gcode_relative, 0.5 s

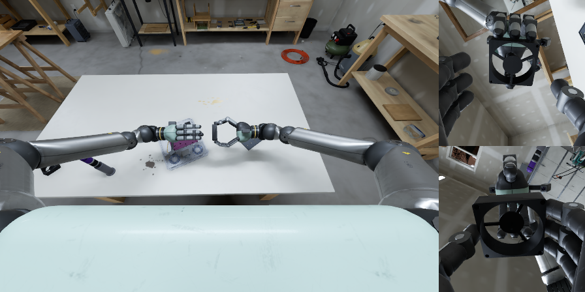R 494 7 230, -2 100 -1, -86 -2 -50, 63, tips 0 -41 145, 23 40 147, 0 40 147, -23 40 146. L 490 91 231, 1 -100 -1, 49 1 -87, 83, tips 0 52 145, 23 -50 147, 0 -50 147, -23 -50 147. Base. Head 0 60. Camera 122 0 765, 50 0 -87, 0 -100 0

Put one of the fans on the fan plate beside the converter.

T1 G91 G1 X0.0 Y0.0 Z0.0 A0.0 B0.0 C0.0 S48.5
T2 G91 G1 X3.2 Y-36.8 Z-0.7 A-0.6 B-0.4 C0.5 S84.1
